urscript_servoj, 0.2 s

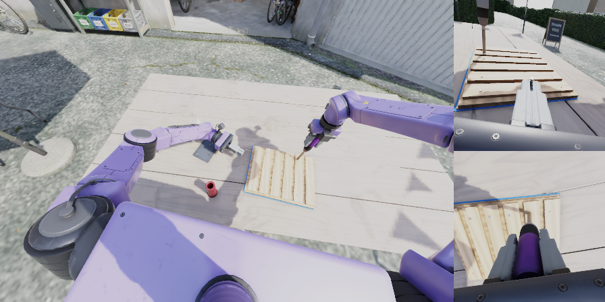R joints 122 37 37 92 98 70 12, 543 -258 926, 0 0 -100, 7 -100 0, 31. L joints 63 26 76 54 22 -90 82, 484 31 835, -34 -93 -12, -94 34 0, 2. Torso joints 768. Base. Camera 114 16 1468, 49 11 -86, 22 -97 0
servoj([2.1222, 0.6539, 0.6487, 1.6060, 1.7123, 1.2297, 0.2021]) # right
rq_move(172) # right
servoj([1.0953, 0.4550, 1.3335, 0.9375, 0.3842, -1.5769, 1.4390]) # left
rq_move(250) # left
set_torso([0.768])
set_base([0.000, 0.000, 0.0000])

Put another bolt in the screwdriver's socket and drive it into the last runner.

servoj([2.1141, 0.6534, 0.6465, 1.6082, 1.7083, 1.2185, 0.2111]) # right
rq_move(199) # right
servoj([1.0950, 0.4512, 1.3338, 0.9314, 0.3856, -1.5799, 1.4416]) # left
rq_move(255) # left
set_base([0.000, 0.000, -0.0001])
